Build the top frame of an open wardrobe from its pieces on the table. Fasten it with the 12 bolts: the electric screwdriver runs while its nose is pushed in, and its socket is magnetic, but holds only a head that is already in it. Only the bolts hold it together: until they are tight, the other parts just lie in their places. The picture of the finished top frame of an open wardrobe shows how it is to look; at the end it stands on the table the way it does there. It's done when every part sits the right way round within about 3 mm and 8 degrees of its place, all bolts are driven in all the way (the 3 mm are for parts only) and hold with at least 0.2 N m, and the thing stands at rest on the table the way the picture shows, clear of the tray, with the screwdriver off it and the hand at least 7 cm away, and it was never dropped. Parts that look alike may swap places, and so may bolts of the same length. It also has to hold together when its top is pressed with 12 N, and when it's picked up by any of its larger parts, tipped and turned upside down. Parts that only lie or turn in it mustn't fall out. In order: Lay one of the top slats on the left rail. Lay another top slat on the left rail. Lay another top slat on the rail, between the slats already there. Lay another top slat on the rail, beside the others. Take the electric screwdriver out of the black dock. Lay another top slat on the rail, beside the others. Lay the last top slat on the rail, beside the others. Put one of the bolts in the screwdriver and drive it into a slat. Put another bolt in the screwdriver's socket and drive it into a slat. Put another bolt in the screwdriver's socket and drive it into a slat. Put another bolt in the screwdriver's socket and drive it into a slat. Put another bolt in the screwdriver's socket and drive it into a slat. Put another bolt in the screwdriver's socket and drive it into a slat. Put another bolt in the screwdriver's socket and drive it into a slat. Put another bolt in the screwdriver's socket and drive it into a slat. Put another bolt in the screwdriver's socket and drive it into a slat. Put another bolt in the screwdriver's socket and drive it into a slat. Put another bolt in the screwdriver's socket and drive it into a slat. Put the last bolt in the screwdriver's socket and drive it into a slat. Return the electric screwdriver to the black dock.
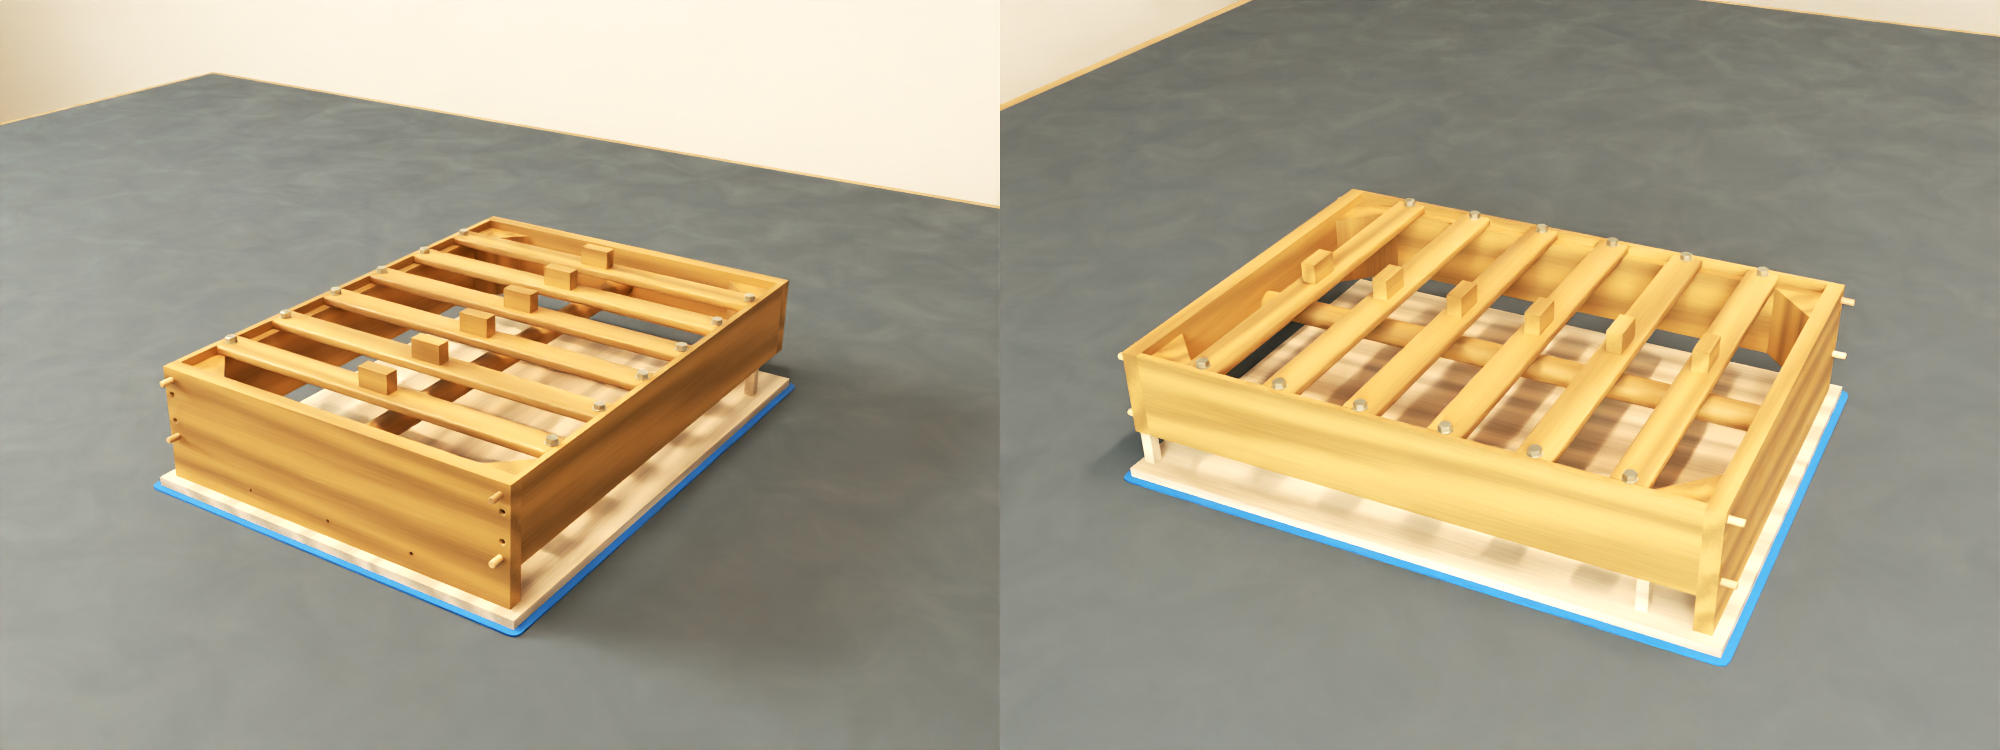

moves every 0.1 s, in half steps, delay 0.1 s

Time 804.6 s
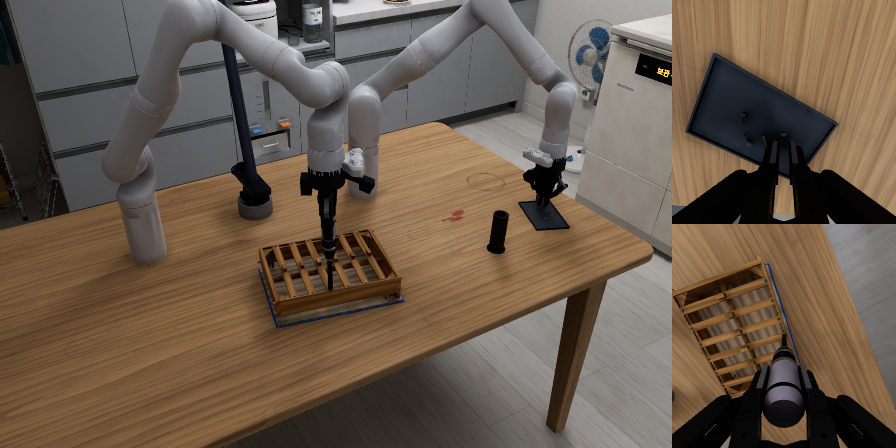C533 R493677522501600501497501400031e428577562 L646729633500600499443501582010e597595663

hold
hold
R497500501 L501504498
R497484501 L501512498502500501500
R497466501 L501516498
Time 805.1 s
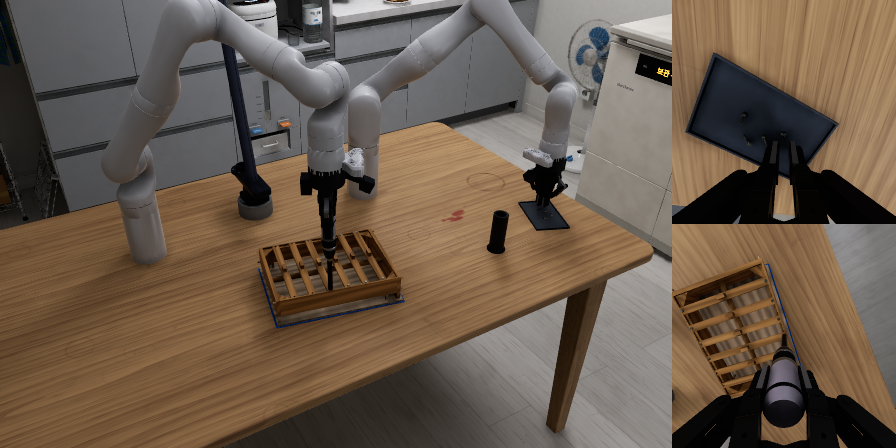C533 R493676522501600501497501400031e427577562 L647730633500600499443500582010e597596662

R499444502 L500512500
R503444499 L502504501
R503466499
R501484498
hold
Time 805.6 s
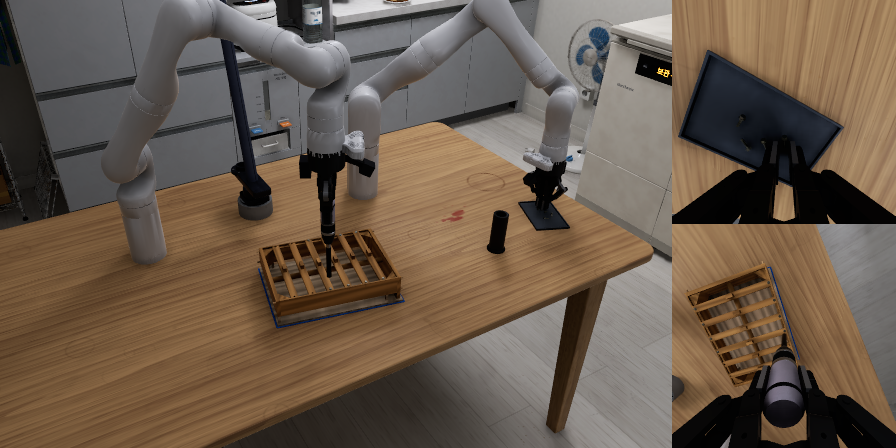C533 R492667523500600501497501400031e426576562 L647731632500600500443500582010e598597662

hold
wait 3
L500504500500500500497
hold
hold
L500504500500500500504
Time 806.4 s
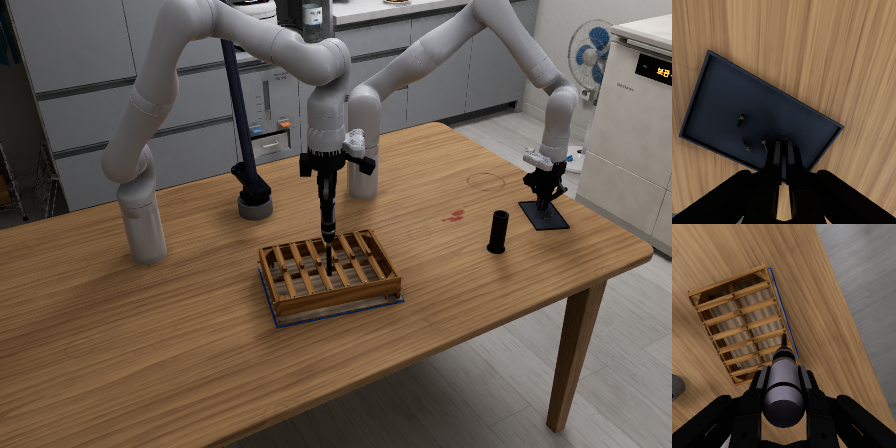C533 R492666522500600501497501400031e426576562 L647731632500600500443500582003e598597662

hold
L500500500
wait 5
L500500500500500500495
L500502500
hold
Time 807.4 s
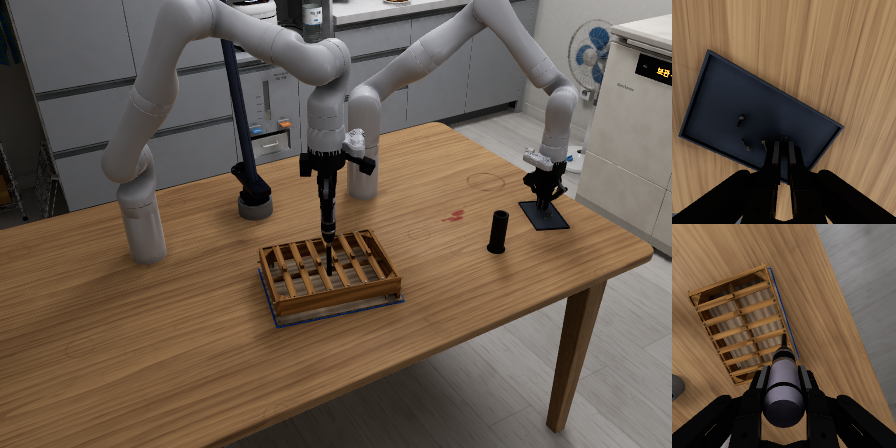C533 R492666522500600501497501400031e426576562 L647731632500600500443500582006e598597662

L497502501
hold
L499502502
hold
hold
L500502500
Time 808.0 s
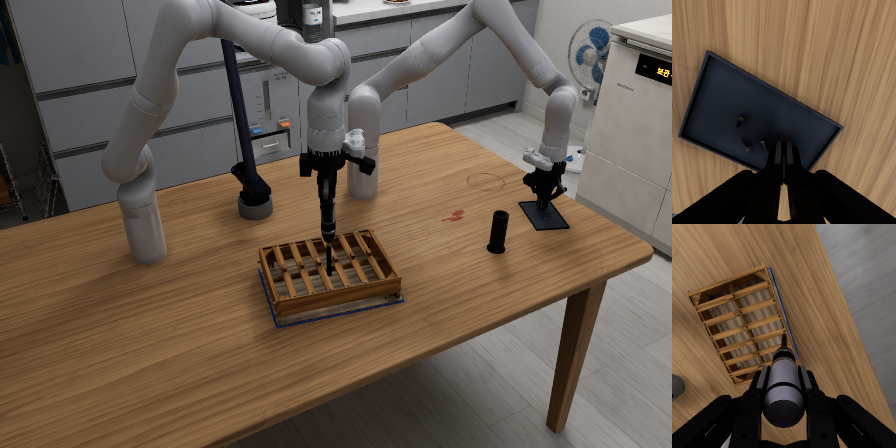C533 R492666522500600501497501400031e426576562 L647731633500600500443500582002e598597662

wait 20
R500496500 L500498500
R500482500 L500486500
R503466502 L497464498
R510454510 L487438490
R520454522501500498500 L469424483498500503500
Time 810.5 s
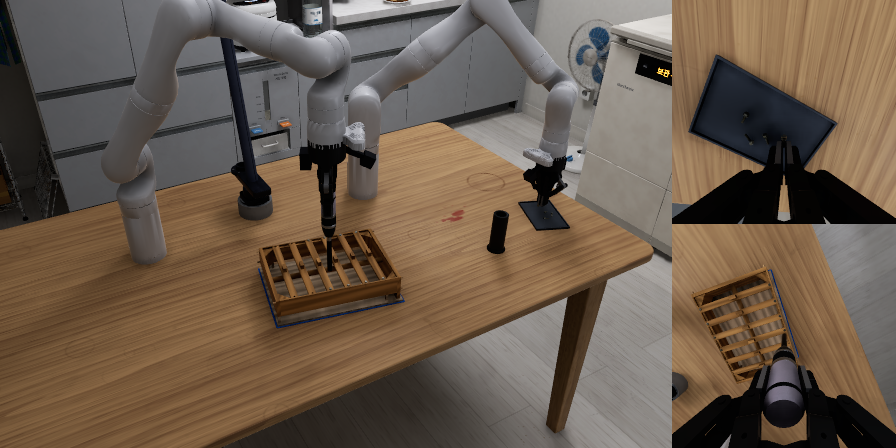C533 R493661523501600501497501400031e426576563 L645724632500600500443500582002e594592662

R531460535502500497500 L448426466496502507500
R537470541503500495500 L430436457494504510500
R539480545503500490500 L418454450492506514500
R536486547505500487500 L413464447489506517500
R530486544507500483500 L408474444486506522500
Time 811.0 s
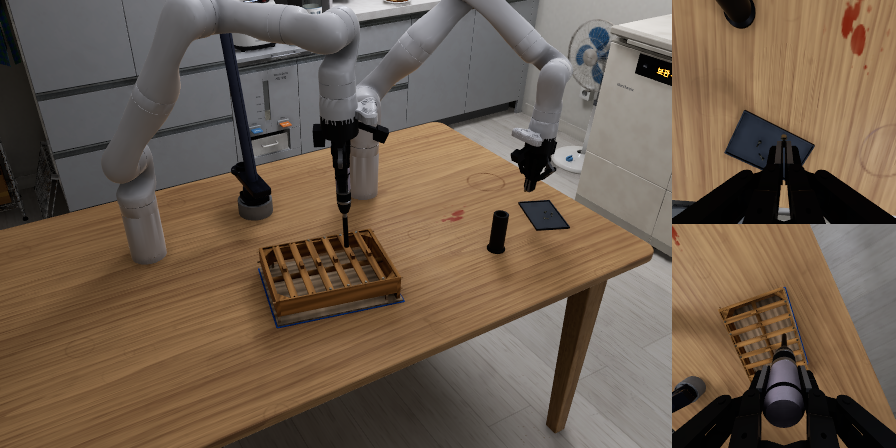C533 R502653534507600504497504400031e426575565 L627709621491599494446500584002e583582663

R527490542507500479500 L407478441485508523500
R522494542508500477500 L404480442484510528500
R521498541509500475500 L404480442483510530500
R520500538510500474500 L405480445483510531500
R520502538510500474500 L405482445484510532500
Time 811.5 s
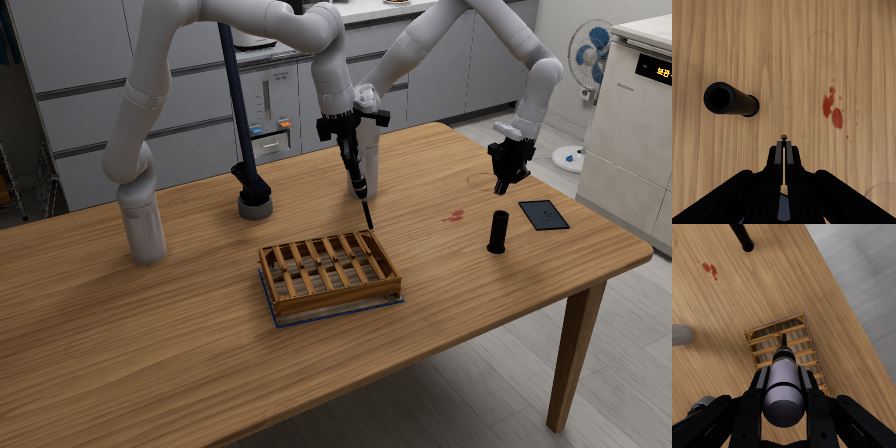C533 R509653545527596511499512401031e416569568 L602703605467593482453500588002e584582665

R520504538510500474500 L405480445484510532500
R522504539509500475500 L404480442485508531500
R523504540508500477500 L406480443487508527500
R527504542508500482500 L409482442489508524500
R533502544507500483500 L411490446491506520500
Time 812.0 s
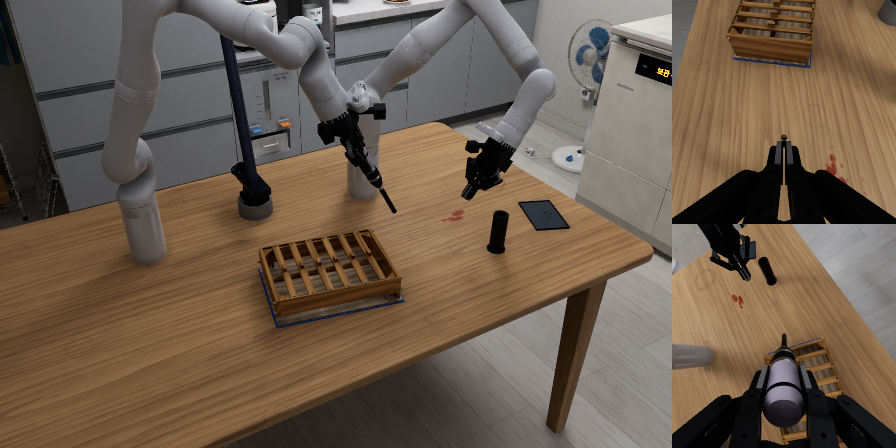C533 R515655556546587518502520402031e408566570 L577698591444579476461500592002e589587664

R539502545505500487500 L419498453493504517500
R543504547503500490500 L437504465493504512500
R544506545504500493500 L458508477495502509500
R539504538e523508513 L472508484497500505500
R530506524 L480510491
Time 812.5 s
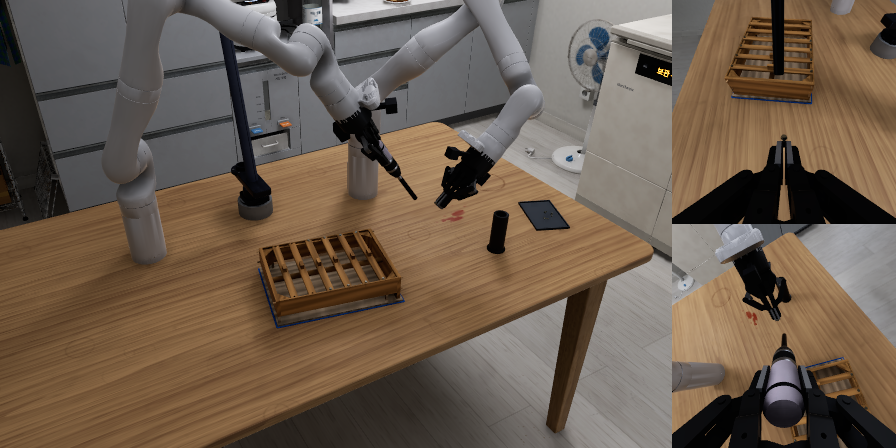C533 R526656567553582521503523403031e412567571 L562698582435572475463500593002e593591659

R519508515 L489508496
R510508506499500497500 L494506499
L498504499
hold
L500500500
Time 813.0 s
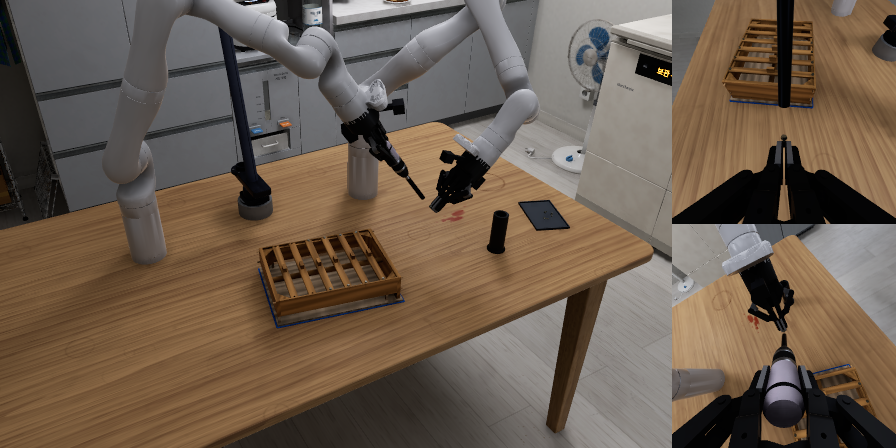C533 R528658569554582521504523403031e414568572 L560700581435572474463500593002e593591659

hold
hold
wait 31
R505506503
R511514504
R514522508
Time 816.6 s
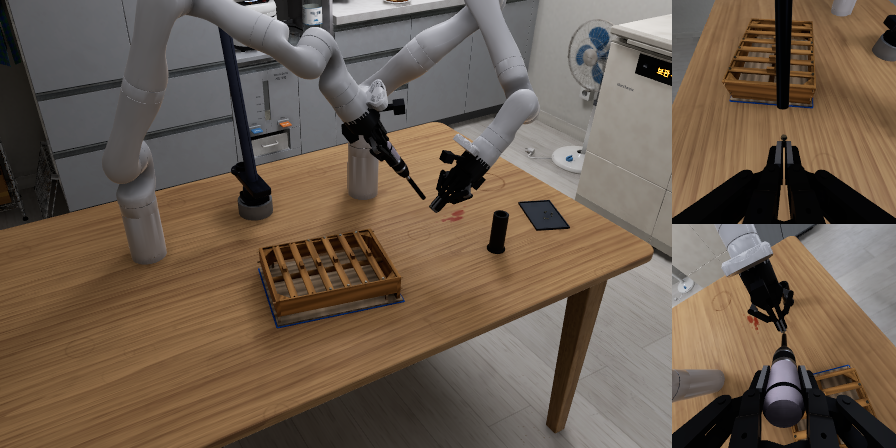C533 R530659570553582521504523403031e415569572 L560700581435572474463500593002e593591659

R517522507
R515518506
R509514505
R505506503
R503504502
